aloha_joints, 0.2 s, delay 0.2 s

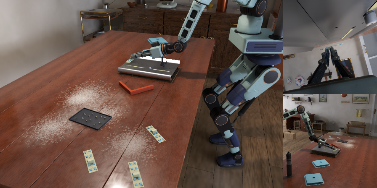R joints -34 61 -14 103 -128 52 -5, 703 92 76, 89 -32 -33, 34 94 0, 7. Torso joints 329. Base. Camera 632 1401 554, 2 -87 -49, -100 -2 0
[-0.600, 1.071, -0.238, 1.803, -2.230, 0.902, -0.095, 0.05, 0.329, 0.000, 0.000, 0.000]

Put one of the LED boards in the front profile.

[-0.600, 1.070, -0.237, 1.806, -2.230, 0.901, -0.095, 0.00, 0.329, 0.000, 0.000, 0.000]
